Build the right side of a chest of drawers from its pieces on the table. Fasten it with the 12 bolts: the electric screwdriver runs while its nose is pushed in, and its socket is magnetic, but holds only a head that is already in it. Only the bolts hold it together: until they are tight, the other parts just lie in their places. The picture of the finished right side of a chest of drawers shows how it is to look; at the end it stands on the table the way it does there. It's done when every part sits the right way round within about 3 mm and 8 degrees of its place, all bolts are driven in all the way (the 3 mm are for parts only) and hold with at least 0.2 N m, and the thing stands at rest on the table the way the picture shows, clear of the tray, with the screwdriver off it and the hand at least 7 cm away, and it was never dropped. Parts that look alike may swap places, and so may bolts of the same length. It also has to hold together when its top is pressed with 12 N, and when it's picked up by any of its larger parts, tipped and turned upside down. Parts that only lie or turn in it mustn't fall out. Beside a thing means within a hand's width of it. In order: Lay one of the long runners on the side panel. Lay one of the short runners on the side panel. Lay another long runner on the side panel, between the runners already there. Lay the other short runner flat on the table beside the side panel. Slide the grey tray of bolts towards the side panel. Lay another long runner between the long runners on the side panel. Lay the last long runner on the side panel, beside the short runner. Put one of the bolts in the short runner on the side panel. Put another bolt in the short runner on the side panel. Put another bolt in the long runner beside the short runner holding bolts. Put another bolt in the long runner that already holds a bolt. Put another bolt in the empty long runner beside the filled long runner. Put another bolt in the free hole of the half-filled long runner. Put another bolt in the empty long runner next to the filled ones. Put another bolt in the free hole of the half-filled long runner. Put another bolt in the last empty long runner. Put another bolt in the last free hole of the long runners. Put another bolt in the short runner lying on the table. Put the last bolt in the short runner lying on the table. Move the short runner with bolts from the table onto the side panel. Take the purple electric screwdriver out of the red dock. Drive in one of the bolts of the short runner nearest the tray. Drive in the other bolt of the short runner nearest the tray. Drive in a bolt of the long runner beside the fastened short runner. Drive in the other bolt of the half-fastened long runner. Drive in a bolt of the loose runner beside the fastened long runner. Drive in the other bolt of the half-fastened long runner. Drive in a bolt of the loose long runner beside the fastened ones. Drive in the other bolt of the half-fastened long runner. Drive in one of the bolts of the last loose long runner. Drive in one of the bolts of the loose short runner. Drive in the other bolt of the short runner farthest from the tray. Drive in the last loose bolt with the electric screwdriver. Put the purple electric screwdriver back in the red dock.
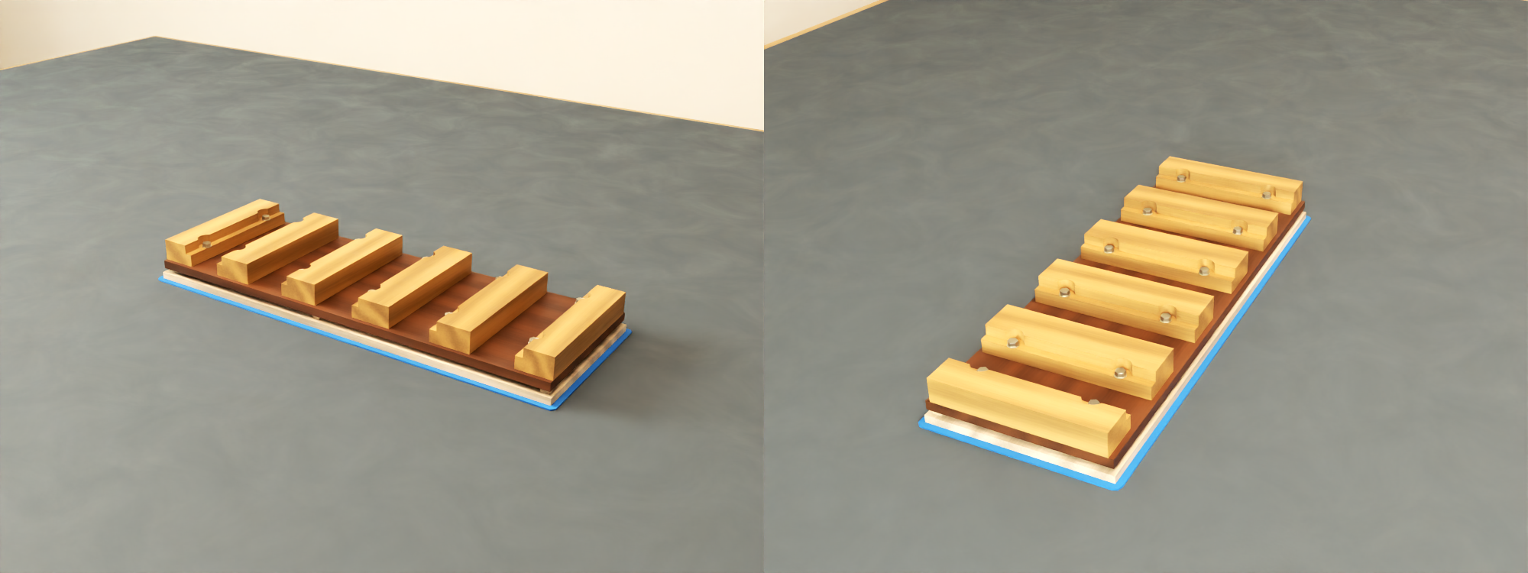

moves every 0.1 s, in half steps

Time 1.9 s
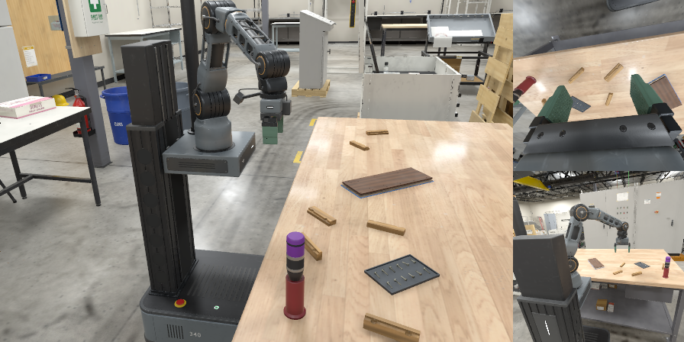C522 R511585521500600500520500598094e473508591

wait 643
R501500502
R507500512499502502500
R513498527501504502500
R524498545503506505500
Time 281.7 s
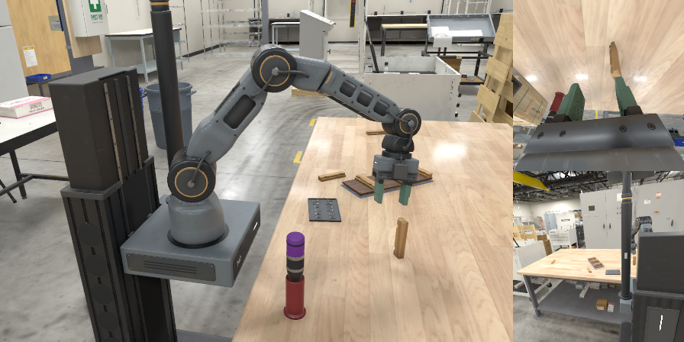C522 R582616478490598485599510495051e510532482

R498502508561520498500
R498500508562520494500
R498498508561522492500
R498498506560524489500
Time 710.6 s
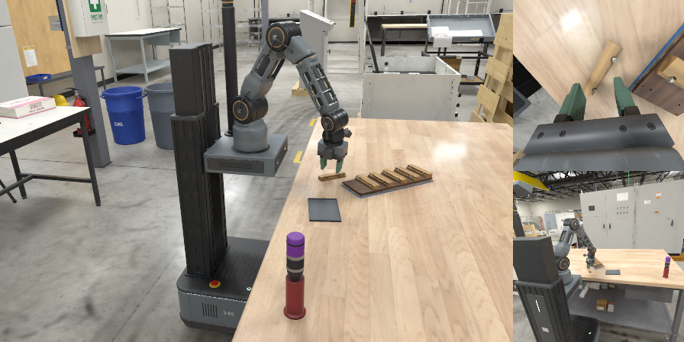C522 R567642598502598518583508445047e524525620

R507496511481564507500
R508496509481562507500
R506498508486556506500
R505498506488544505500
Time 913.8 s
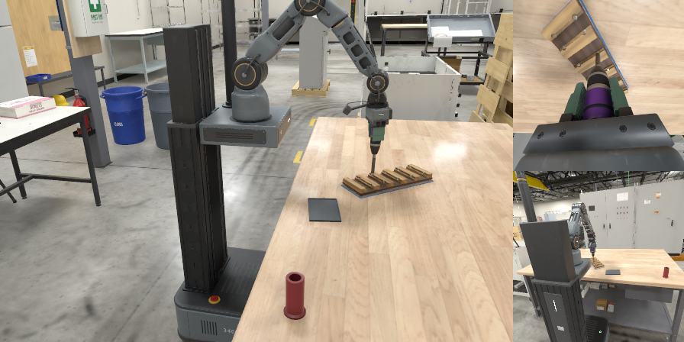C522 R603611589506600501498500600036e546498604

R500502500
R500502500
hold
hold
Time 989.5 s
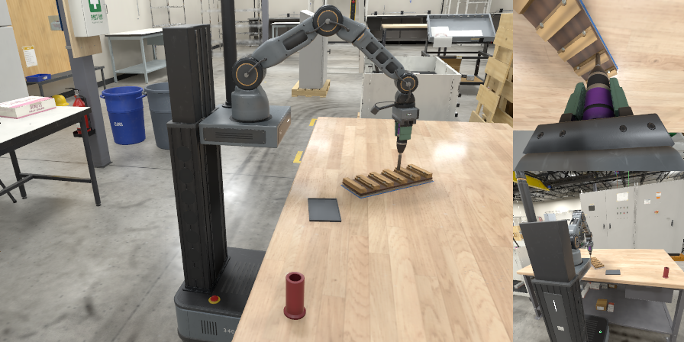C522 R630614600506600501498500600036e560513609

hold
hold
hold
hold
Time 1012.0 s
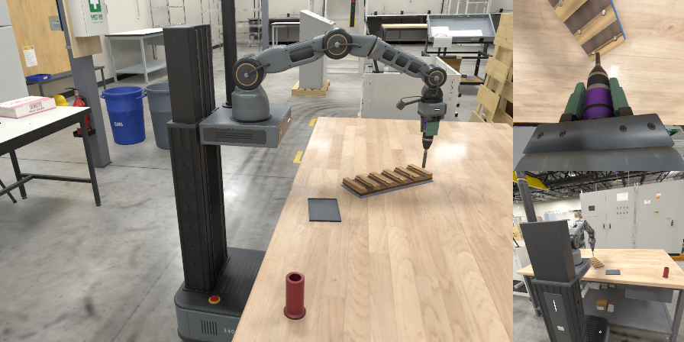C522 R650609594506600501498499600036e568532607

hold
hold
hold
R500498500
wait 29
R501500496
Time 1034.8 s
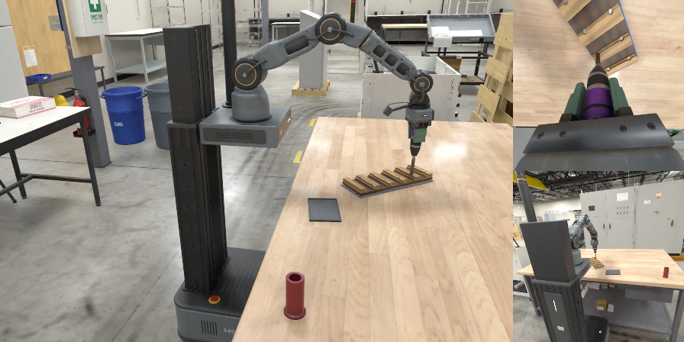C522 R637611585506600501498500600036e562519602

hold
hold
hold
R500502500
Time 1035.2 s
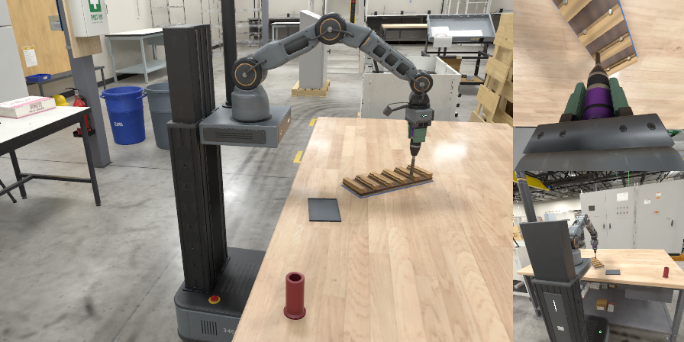C522 R637611585506600501498500600036e562519602

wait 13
R500504500
R500506500
R500508500
hold
R500506500
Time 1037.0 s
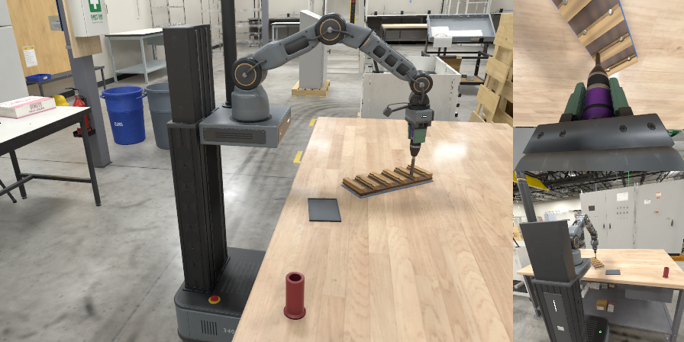C522 R637612585506600500498500600036e562520602

R500508500
hold
hold
hold
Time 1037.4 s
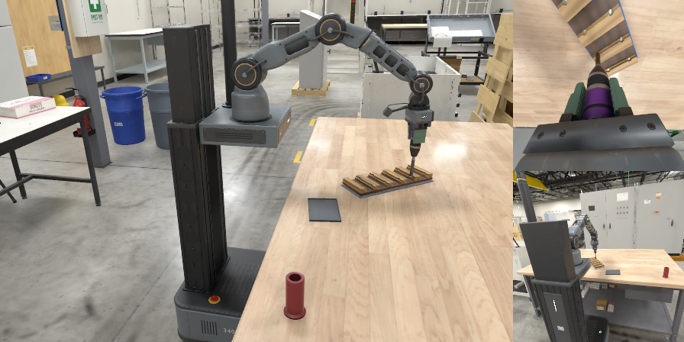C522 R637612585506600501498499600036e563520602

R500506500
hold
R500508500
hold
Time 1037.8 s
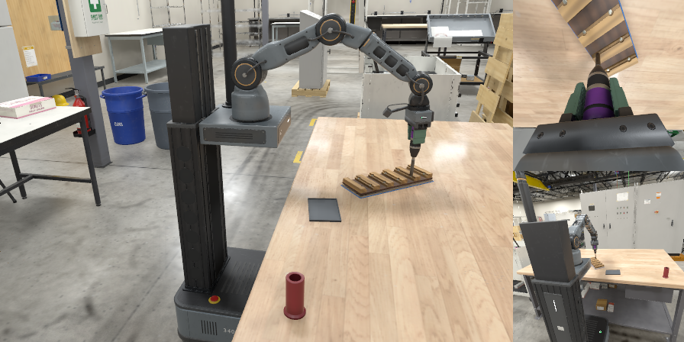C522 R637613585506600501498500600036e563520602

hold
R502508501
hold
hold
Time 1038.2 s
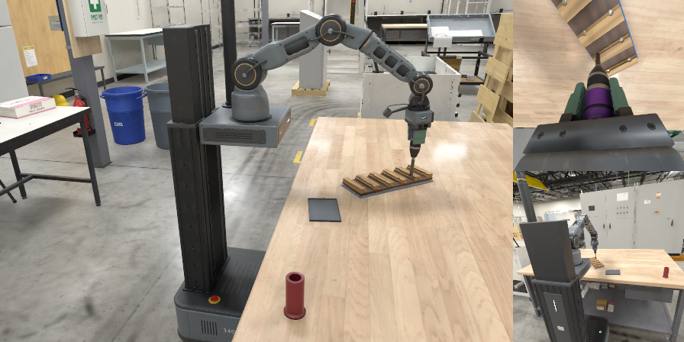C522 R637613585505600500498500600036e563521602

hold
R500508500
hold
hold
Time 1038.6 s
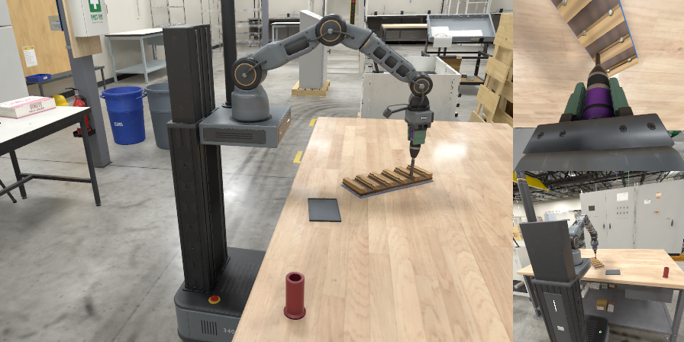C522 R637613585506600500498500600036e563521602

hold
hold
R500508500
hold
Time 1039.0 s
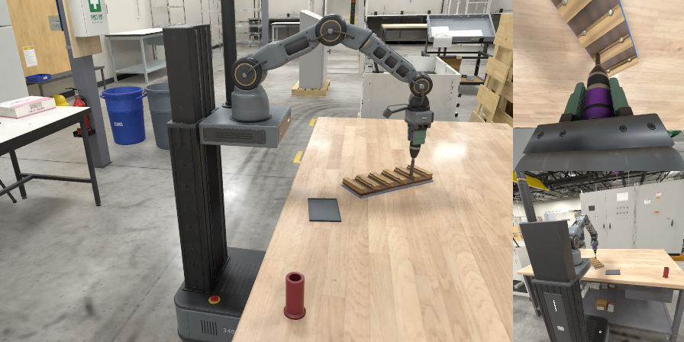C522 R637613585506600500498500600036e563521602

hold
hold
R502508501
hold
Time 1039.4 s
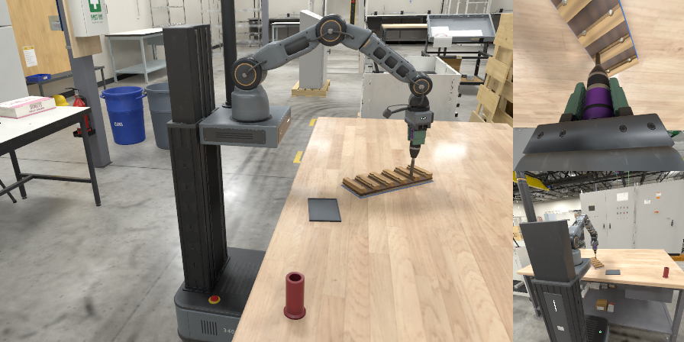C522 R637613585506600500498500600036e563521602

hold
hold
R500508500
hold
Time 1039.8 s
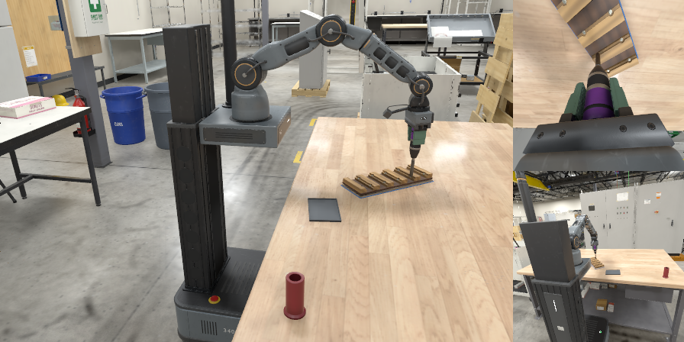C522 R637614585505600500498500600036e563521602

hold
hold
hold
R502508499
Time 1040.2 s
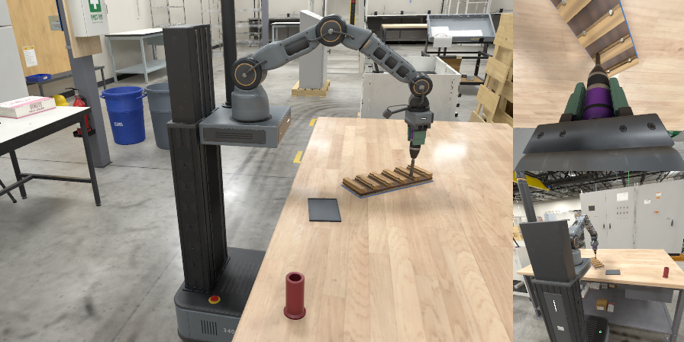C522 R637614585505600500498500600036e563521602

hold
R500508500
R500508500
hold
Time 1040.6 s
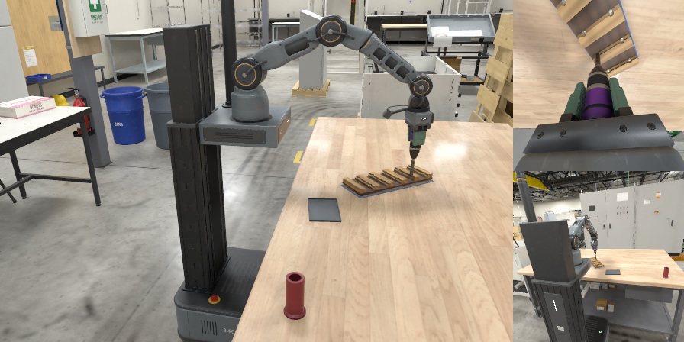C522 R637614585506600501498500600036e563521602

hold
hold
R500508500
hold
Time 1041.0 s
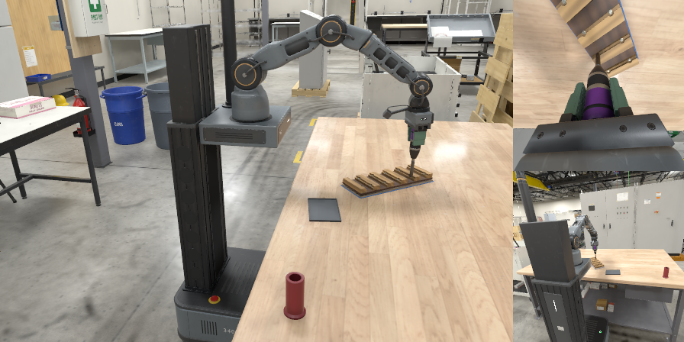C522 R637614585505600501498500600036e563521602

R502508501
hold
hold
R500508500
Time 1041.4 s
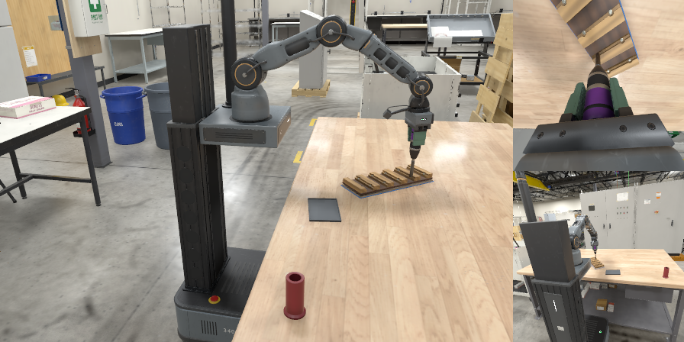C522 R637614585505600500498500600036e563521602

hold
hold
R502508499
hold
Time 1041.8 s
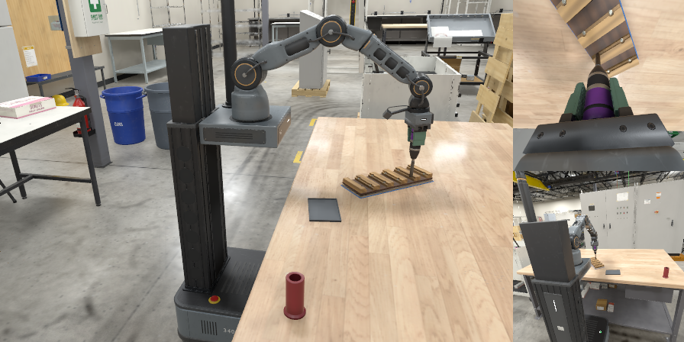C522 R637614585505600501497499600036e563521602

hold
hold
R500508500
hold
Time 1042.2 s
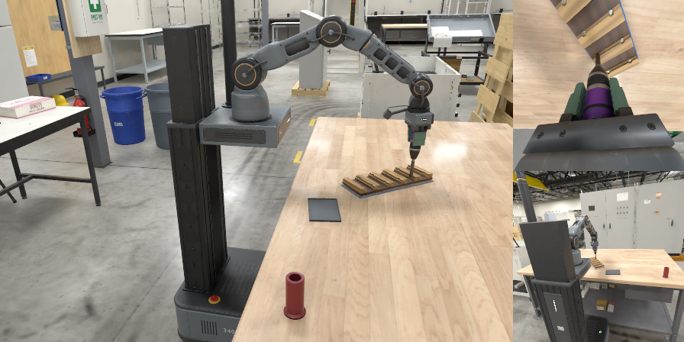C522 R637614585505600501498499600036e563521602

hold
hold
R502494501
R502470501
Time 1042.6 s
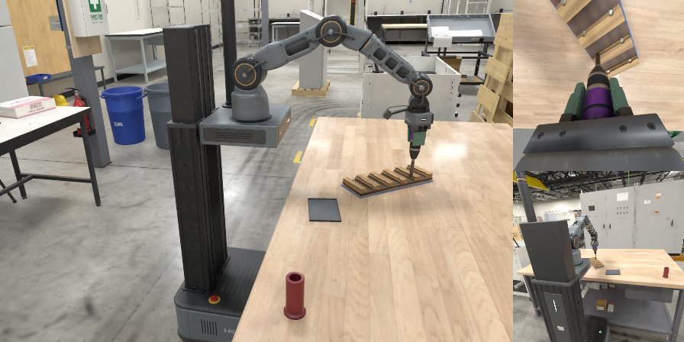C522 R637614585505600501498500600036e563521602

R500460500
R500462500
R500480500
hold
